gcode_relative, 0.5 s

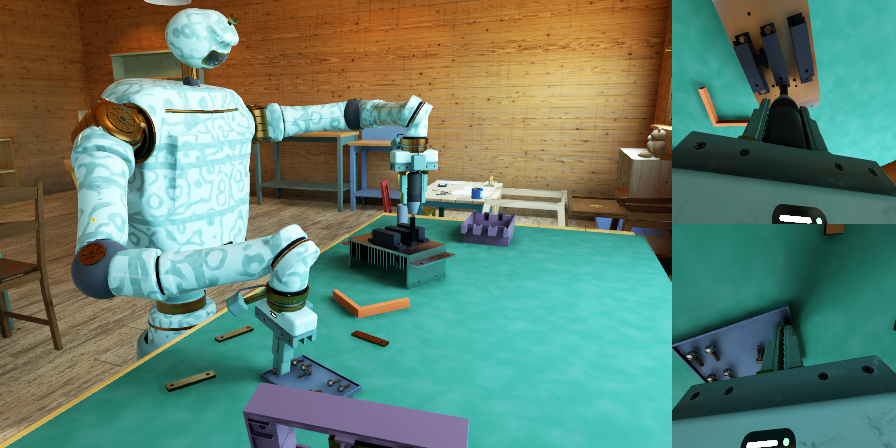R 476 -285 18, -16 7 -98, -90 41 17, 4. L 547 266 214, 0 1 -100, 82 57 0, 37. Base. Camera 880 -938 445, -40 88 -23, 91 41 -1

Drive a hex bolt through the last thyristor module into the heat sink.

T1 G91 G1 X0.0 Y0.0 Z0.0 A0.0 B0.0 C0.0 S0.1
T2 G91 G1 X0.1 Y0.2 Z-0.3 A0.0 B0.0 C0.0 S27.3
